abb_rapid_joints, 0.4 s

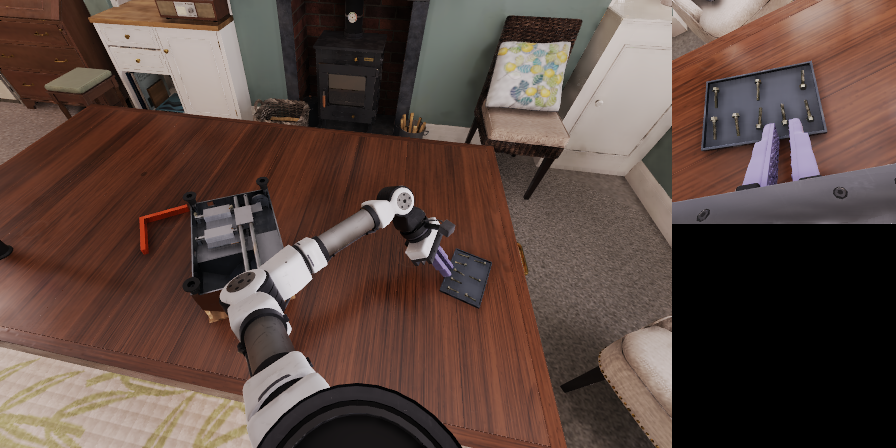R joints -47 59 86 93 81 75 66, 718 -169 40, -19 -67 -72, -96 27 0, 12. Torso joints 649. Base. Head 11 48. Camera 247 15 678, 66 13 -74, 19 -98 0
MoveAbsJ [-47.3,59.3,85.9,93.0,81.1,75.1,66.2], vmax, fine, tool0;
g_MoveTo 12.3;
Set_torso [648.6];
Set_base [0.0,0.0,0.0];
Set_head [10.8,48.1];

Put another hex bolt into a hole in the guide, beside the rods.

MoveAbsJ [-45.8,58.1,87.1,92.8,82.6,73.2,65.5], vmax, fine, tool0;
Set_base [0.0,-0.1,0.0];
